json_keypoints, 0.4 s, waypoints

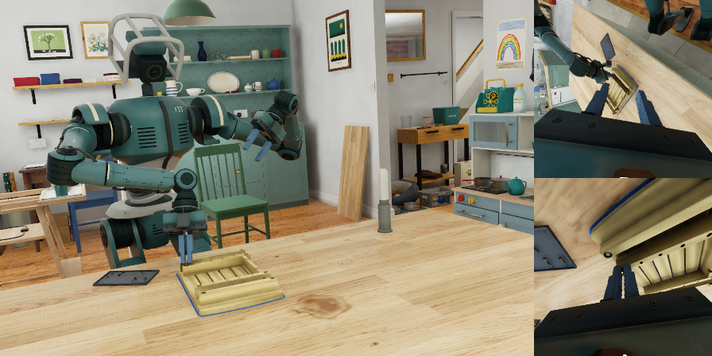R 490 -145 55, 33 -25 -91, 57 82 -1, 6. L 375 173 290, 0 -70 -71, 0 71 -70, 48. Base. Camera 1581 -668 447, -79 58 -16, 60 80 -8
{"right": {"points": [450.3, -115.6, 164.4, 483.1, -156.0, 55.4, 497.9, -134.7, 55.1]}, "left": {"points": [374.2, 257.3, 375.2, 374.8, 197.1, 266.0, 374.7, 148.8, 313.7]}, "base": [0.0, 0.0, 0.000]}

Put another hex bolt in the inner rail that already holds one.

{"right": {"points": [450.3, -115.6, 164.3, 478.8, -162.1, 55.5, 502.2, -128.5, 55.0]}}
